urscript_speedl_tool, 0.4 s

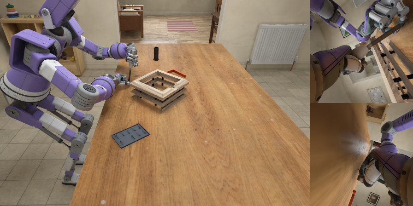R -163 625 1181, 78 39 48, -53 4 84, 0, tips 18 39 107, 19 52 108, 6 45 63, -10 43 57. L -93 480 1156, 71 9 -69, 67 18 72, 0, tips 35 -65 102, 20 -37 69, 6 -36 68, -9 -32 64. Base. Camera 638, 0 56 83, 100 -1 0

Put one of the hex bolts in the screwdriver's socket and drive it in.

speedl(in_tool([0.000, 0.000, 0.000, 0.00, 0.00, 0.00]), a=5) # right
rq_move(255) # right
set_thumb([0.000, 0.000, 0.000]) # right
set_index([0.000, 0.000, 0.000]) # right
set_middle([0.000, 0.000, 0.000]) # right
set_ring([0.000, -0.002, 0.003]) # right
speedl(in_tool([-0.006, -0.002, -0.003, 0.00, 0.00, 0.00]), a=5) # left
rq_move(255) # left
set_thumb([0.000, 0.000, 0.000]) # left
set_index([0.000, 0.000, 0.000]) # left
set_middle([0.000, 0.000, 0.000]) # left
set_ring([0.002, 0.000, 0.000]) # left
set_base([0.000, 0.000, 0.000])
